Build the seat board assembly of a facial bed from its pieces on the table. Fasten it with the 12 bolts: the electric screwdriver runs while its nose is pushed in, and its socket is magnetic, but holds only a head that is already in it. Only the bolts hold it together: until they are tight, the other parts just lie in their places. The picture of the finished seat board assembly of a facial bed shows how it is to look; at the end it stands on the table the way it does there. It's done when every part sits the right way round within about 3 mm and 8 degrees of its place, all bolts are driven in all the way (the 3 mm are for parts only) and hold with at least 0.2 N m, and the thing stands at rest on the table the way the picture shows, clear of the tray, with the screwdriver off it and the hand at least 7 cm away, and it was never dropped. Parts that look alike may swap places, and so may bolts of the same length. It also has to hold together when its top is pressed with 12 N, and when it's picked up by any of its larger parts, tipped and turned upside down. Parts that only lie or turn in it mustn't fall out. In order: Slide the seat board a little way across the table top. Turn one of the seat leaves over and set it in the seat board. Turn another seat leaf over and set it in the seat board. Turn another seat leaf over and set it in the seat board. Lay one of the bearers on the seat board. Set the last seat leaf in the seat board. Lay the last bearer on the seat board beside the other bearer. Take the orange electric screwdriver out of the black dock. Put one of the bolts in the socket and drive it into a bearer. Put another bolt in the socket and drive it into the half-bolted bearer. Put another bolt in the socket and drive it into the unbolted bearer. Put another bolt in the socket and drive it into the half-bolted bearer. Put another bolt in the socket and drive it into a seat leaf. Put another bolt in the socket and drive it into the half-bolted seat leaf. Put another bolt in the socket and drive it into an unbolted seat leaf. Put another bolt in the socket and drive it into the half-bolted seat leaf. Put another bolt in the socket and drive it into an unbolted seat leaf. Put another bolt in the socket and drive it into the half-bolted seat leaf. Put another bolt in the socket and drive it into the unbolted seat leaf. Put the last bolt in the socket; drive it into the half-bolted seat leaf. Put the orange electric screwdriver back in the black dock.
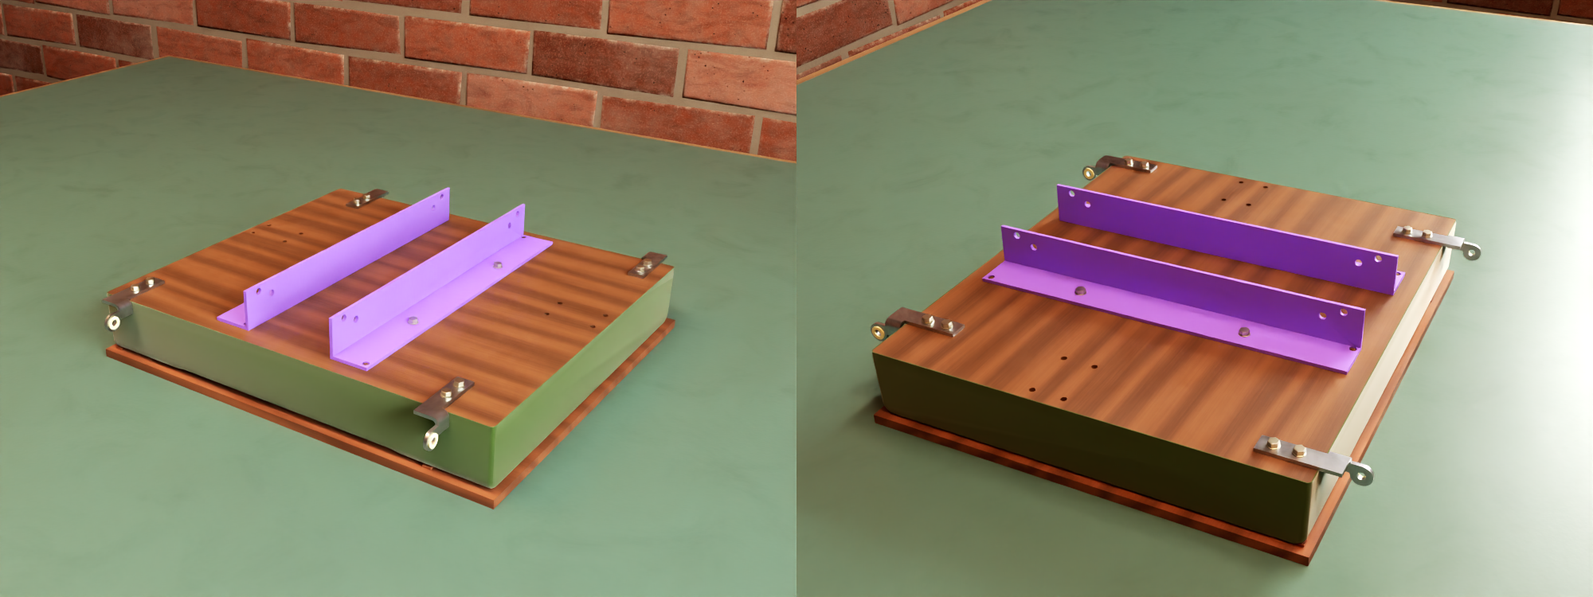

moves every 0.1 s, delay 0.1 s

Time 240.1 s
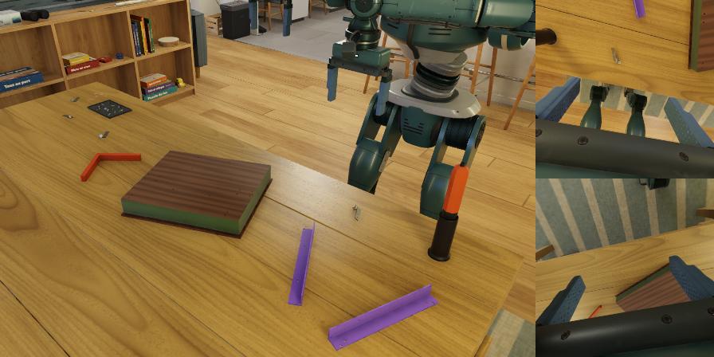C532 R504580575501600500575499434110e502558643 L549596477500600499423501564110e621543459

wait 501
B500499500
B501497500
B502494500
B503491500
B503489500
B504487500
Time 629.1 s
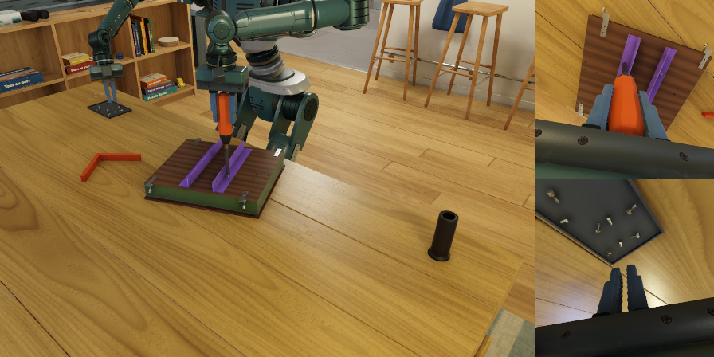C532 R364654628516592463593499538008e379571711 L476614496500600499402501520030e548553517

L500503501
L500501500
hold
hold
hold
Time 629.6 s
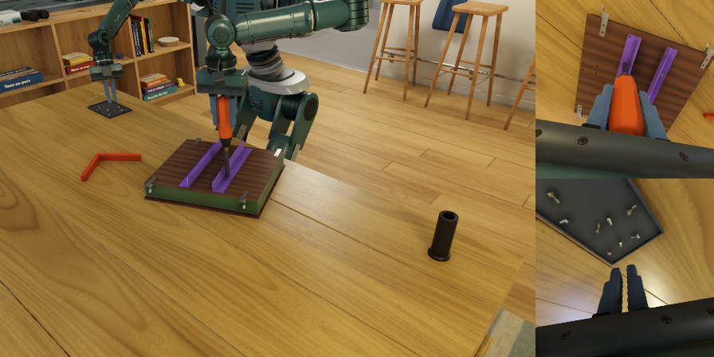C532 R364654628516592463593499538008e379570711 L476615496501600499402501520030e547553516

hold
hold
hold
hold
L500499500
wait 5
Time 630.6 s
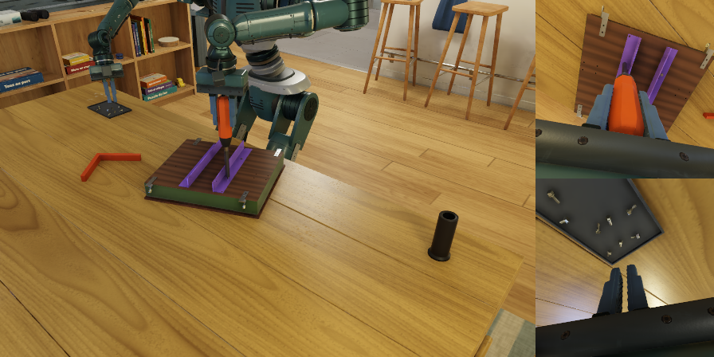C532 R364654628516592463593499538008e379570711 L476615496501600499402501520030e547553516

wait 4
L500500500
L500501500
L500501500
L501501500
hold
L500501500499500500500
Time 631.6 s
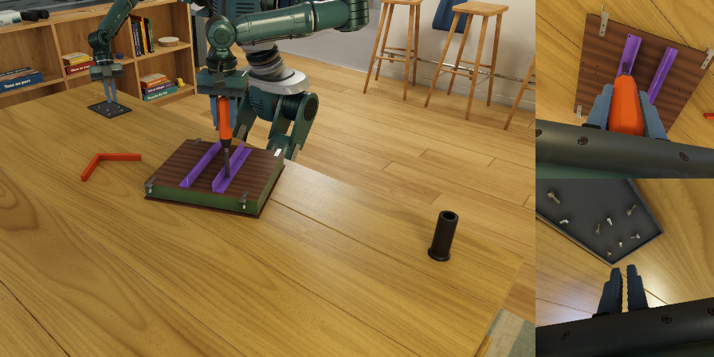C532 R364654628516592463593499538008e379570711 L476616496500600499402500520030e548553516

hold
hold
hold
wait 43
L500502499
L500504500
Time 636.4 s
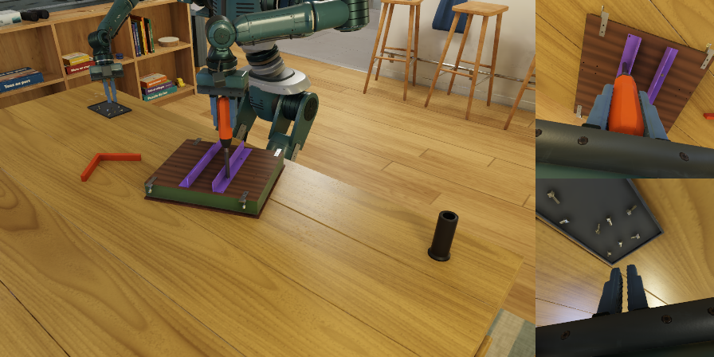C532 R364654628516592463593499538008e379570711 L476616496500600499402501520030e548553516

L500505500
L500506500
L501506500
hold
hold
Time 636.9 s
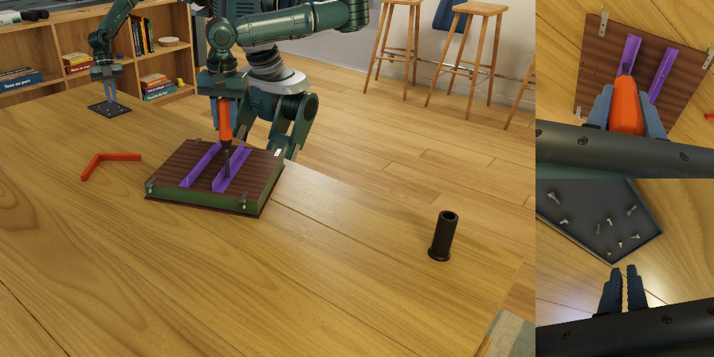C532 R364654628516592463593499538008e379570711 L476617497500600498402501520030e548554516

L500505499
hold
hold
hold
hold
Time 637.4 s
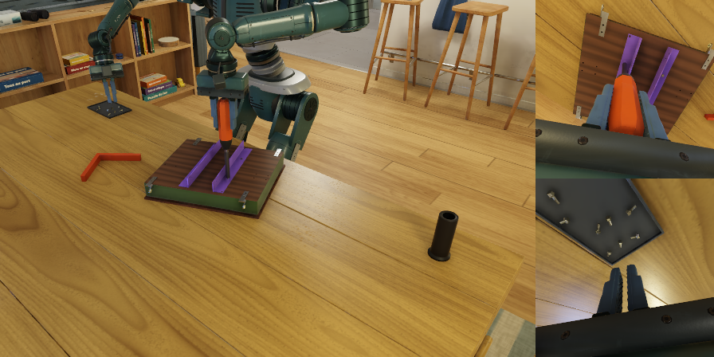C532 R364654628516592463593499538008e379570711 L476617496500600498402501520030e548554516

L500505500
hold
L500505499
L500505499
hold
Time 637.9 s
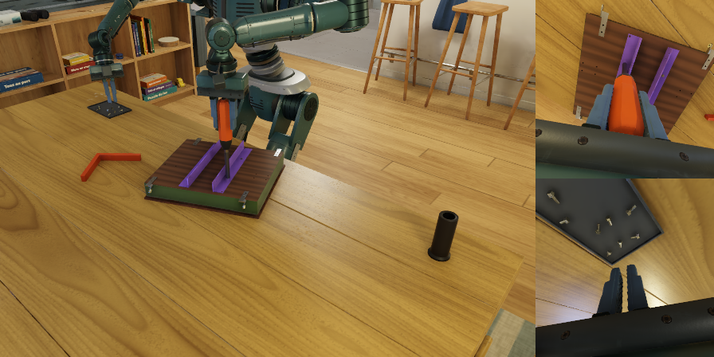C532 R364654628516592463593499538008e379570711 L476617496501600498402501520030e547554516

L500505500
hold
hold
hold
hold
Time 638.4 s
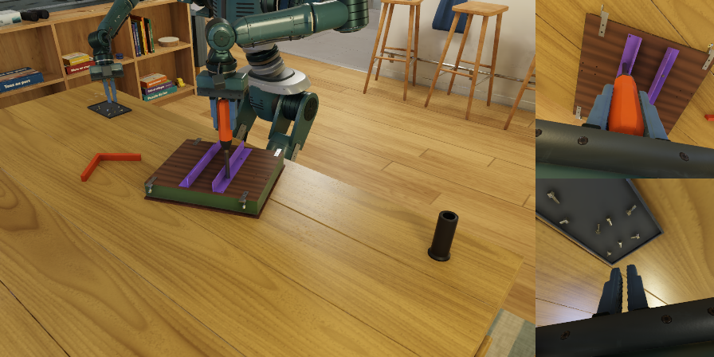C532 R364654628516592463593499538008e379570711 L476618497501600498402501520030e547554516

hold
hold
hold
hold
hold
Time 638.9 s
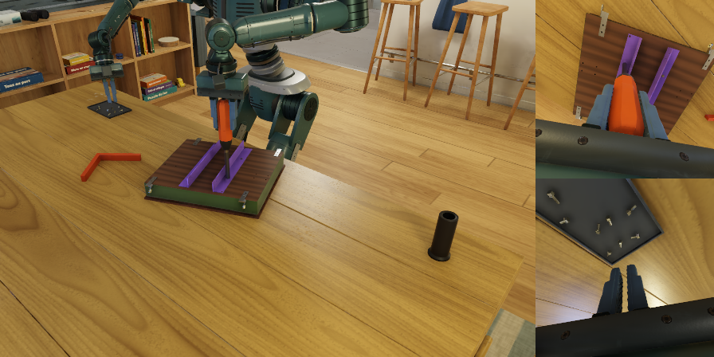C532 R364654628516592463593499538008e379570711 L476618497501600498402501520030e547554516

hold
hold
hold
hold
hold
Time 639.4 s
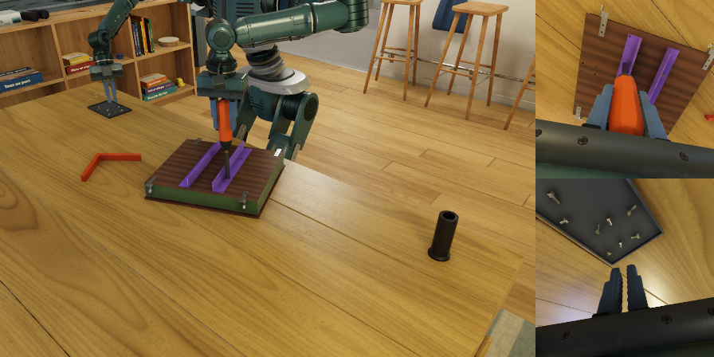C532 R364654628516592463593499538008e379570711 L476618497501600498402501520030e547554516

hold
hold
hold
hold
hold
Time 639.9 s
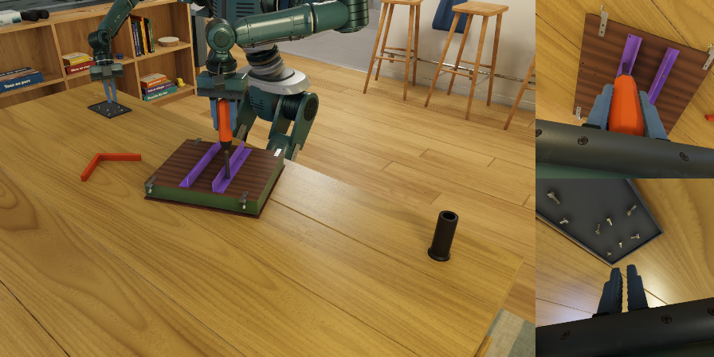C532 R364654628516592463593499538008e379570711 L476618497501600498402501520030e547554516

hold
hold
hold
hold
hold
